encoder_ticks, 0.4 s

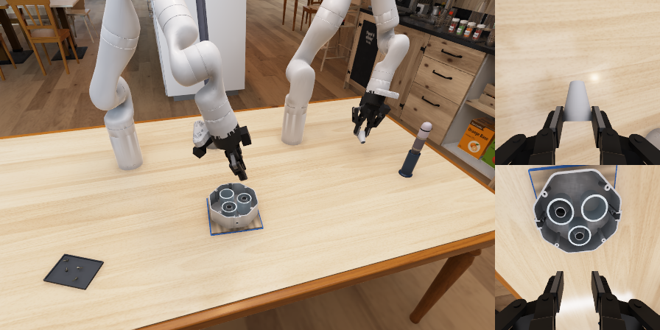R joints 55 27 32 103 -40 52 -103, 422 1 942, 0 32 -95, -98 18 6, 32. L joints -86 23 -17 129 -17 41 91, 224 540 872, 22 -27 -94, -16 -96 24, 33. Camera 1028 -170 1438, -76 24 -61, 28 96 2
2677,2360,2416,3218,1589,2639,877,32,1074,2312,1855,3512,1854,2515,3086,33

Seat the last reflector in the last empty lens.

2620,2321,2377,3259,1464,2635,924,32,1132,2353,1755,3499,1838,2616,3158,24
